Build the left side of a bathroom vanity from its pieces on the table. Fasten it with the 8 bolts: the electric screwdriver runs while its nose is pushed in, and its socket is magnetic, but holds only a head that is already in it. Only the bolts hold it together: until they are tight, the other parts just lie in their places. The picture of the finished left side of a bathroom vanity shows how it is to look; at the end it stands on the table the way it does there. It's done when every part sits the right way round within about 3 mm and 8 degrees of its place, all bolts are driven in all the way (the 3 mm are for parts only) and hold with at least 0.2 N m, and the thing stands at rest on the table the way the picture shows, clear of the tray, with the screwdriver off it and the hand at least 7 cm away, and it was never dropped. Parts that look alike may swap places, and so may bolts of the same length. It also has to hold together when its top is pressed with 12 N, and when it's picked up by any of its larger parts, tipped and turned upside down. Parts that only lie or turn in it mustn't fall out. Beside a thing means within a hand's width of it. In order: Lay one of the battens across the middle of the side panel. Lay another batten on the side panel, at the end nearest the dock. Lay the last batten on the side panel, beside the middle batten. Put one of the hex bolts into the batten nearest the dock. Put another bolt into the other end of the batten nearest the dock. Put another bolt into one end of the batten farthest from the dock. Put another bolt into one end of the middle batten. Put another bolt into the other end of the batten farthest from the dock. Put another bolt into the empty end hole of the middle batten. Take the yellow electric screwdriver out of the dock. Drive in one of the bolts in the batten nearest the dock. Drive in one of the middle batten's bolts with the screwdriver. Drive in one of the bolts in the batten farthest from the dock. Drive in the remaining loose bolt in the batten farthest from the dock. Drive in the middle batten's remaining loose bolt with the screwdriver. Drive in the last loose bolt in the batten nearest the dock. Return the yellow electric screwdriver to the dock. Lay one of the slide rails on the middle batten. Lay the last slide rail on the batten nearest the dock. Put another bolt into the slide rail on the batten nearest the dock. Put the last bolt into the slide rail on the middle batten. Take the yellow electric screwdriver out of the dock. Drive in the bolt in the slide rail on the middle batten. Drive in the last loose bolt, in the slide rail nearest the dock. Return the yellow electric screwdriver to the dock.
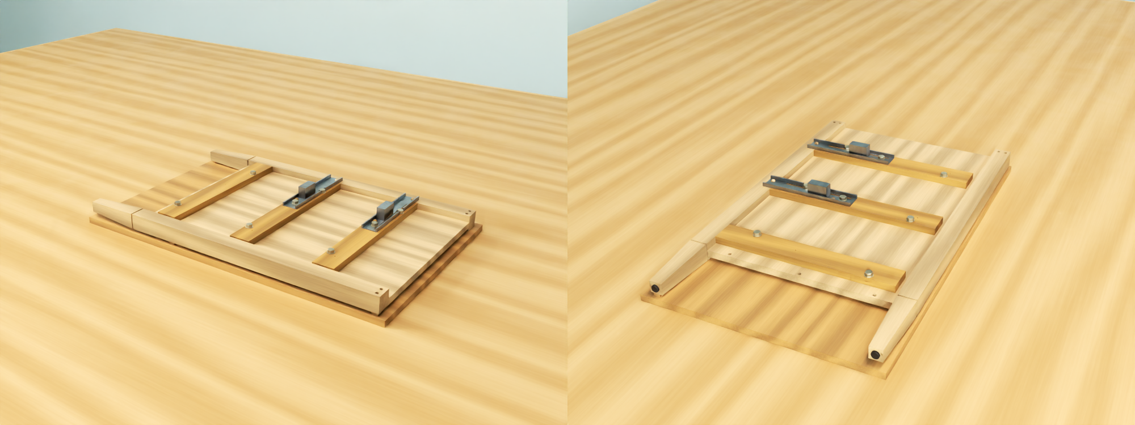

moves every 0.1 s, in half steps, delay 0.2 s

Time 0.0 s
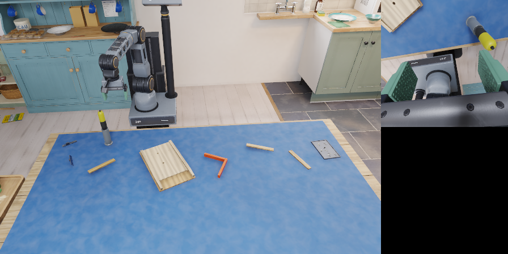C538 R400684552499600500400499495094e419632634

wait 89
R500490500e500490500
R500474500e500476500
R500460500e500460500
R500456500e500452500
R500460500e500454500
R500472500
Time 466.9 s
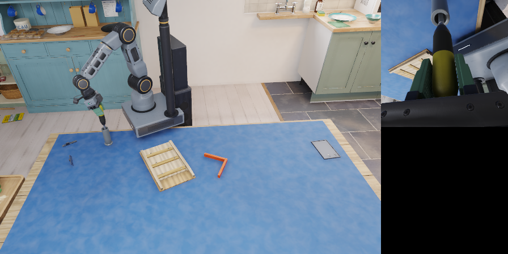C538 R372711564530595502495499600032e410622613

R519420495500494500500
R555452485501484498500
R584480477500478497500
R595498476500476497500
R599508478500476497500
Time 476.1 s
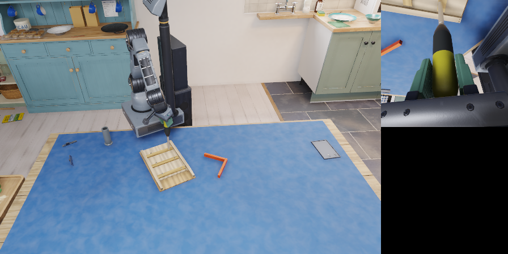C538 R463719543519596522425500567032e428625598

hold
R500508500
hold
hold
hold
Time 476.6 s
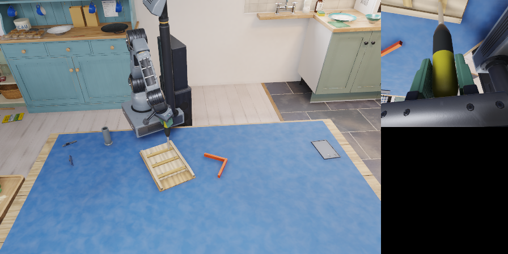C538 R463719543519596522425499567032e428625598

R502508501
hold
hold
hold
hold
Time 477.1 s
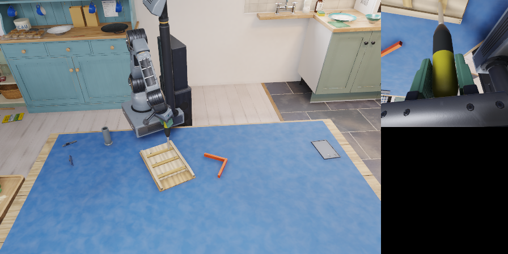C538 R464720543519596522425499567032e428625598

hold
hold
R500506500
R500508500
hold
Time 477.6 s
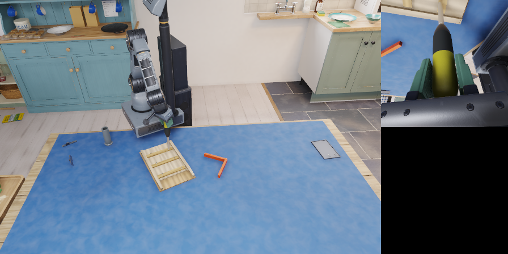C538 R464720543519596522425499567032e428625598

R502508501
R502508501
R500510500
hold
hold
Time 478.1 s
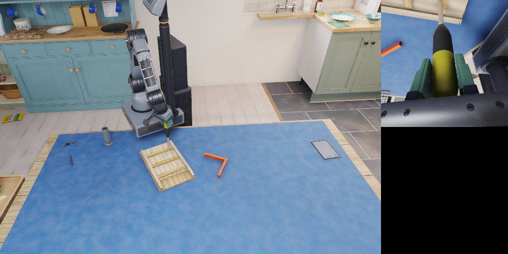C538 R464720543519596522425499567032e428625598

hold
hold
R502508501
R502510501
hold
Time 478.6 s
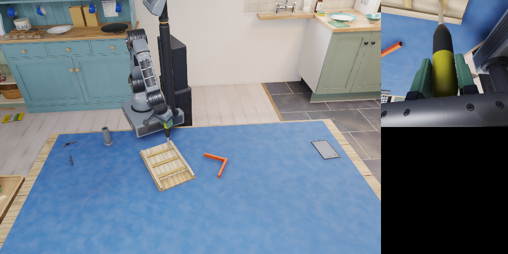C538 R463720543519596522425499567032e428625597

hold
hold
hold
hold
hold
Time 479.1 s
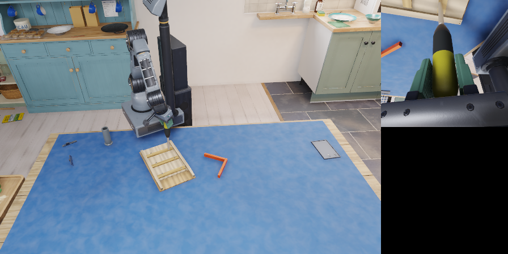C538 R463720543519596522425499567032e428625597

hold
hold
R502510501
hold
hold
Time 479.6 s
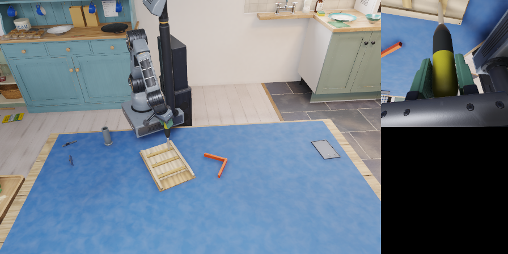C538 R463721543519596522425499567032e428625597

hold
hold
hold
hold
hold
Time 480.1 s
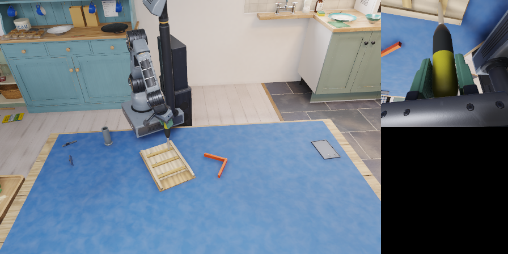C538 R463721543518596522425499566032e428625597

R500508500
R500504500
R500500500500500500500
R500498500
R501498498502500501500
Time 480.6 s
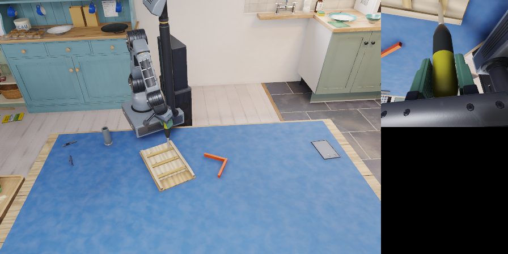C538 R463721543519596522425499567032e428625597

R509500492505500507500
R521502483510500513500
R529504477515500517500
R531506474516500518500
R532508472518500519500
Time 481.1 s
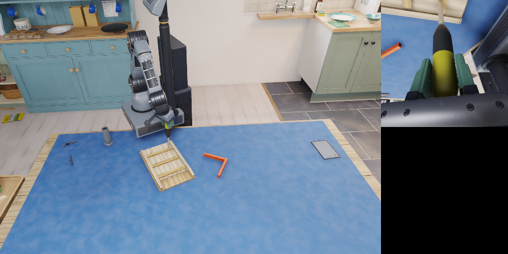C538 R466720541514596526425493566032e430627594

R532512472518500519500
R530516472518500519500
R528518474516500518500
R527518478515500517500
R525516481512500514500
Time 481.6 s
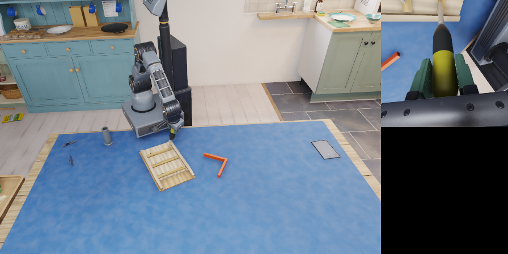C538 R474722533496590542429467563032e441637579

R518512486509500512500
R512510491505500507500
R507502495503500502500
R501498498
R498494499
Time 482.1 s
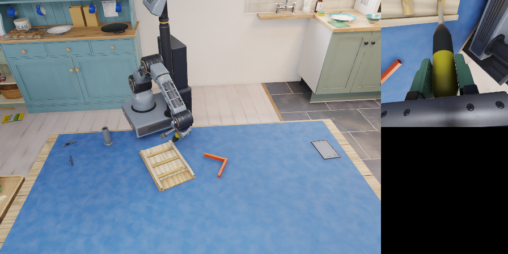C538 R479725529484584553435451558032e449648570

R498492499
hold
hold
hold
hold
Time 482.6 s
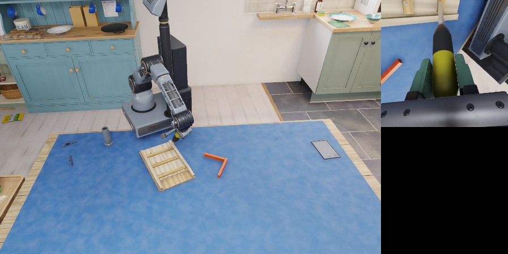C538 R480724528484583553435451558032e449648569

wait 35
R500496500
R500484500
R500470500
R500458497497506498500
R497450495491512495500
R492452491485518490500
R489460489481522488500
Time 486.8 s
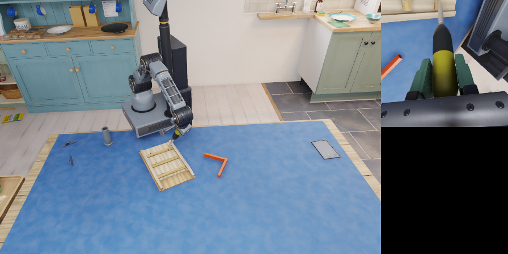C538 R480718528487585552436453561032e448646571

R487468487480524487500
R486474486480524487500
R486482489480526487500
R486488489478526485500
R488492493479524488500
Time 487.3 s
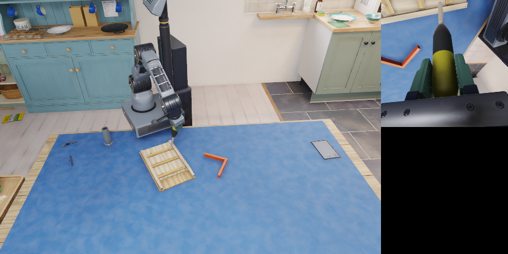C538 R476709525506593536446472580032e439637579

R490498497481522488500
R493504499483520489500
R493506499486518492500
R496512499488514493500
R497520500491512493500
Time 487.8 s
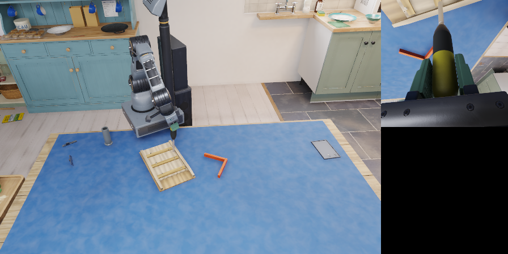C538 R474709523522596516463493592032e433630588

R497522500
R499520502498502499500
R499512502
R500504503
hold
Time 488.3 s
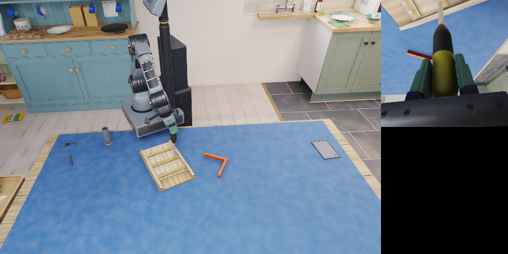C538 R473715523527596509469500595032e431629590

R500498500
hold
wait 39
R499502502
R497506500
R498510499
